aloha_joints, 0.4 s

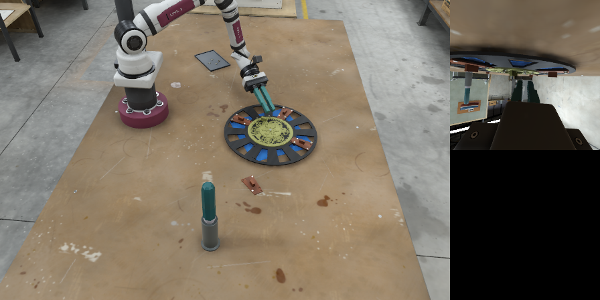R joints -33 64 101 -106 83 -38, 440 14 805, 48 -80 -37, 86 50 3, 10. Camera 385 -996 1563, -7 72 -69, 100 10 0
[-0.571, 1.109, 1.765, -1.846, 1.440, -0.668, 0.13]

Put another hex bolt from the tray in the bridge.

[-0.571, 1.100, 1.770, -1.845, 1.441, -0.672, 0.33]
